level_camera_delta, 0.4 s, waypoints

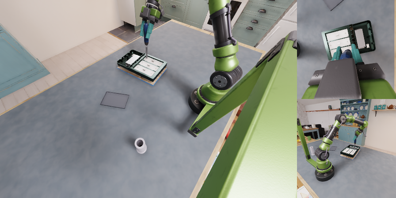R -20 312 648, -30 87 -39, -80 -1 60, 33. Camera 533, 0 84 55, 100 0 0

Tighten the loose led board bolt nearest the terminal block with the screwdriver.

R502499504500500500468
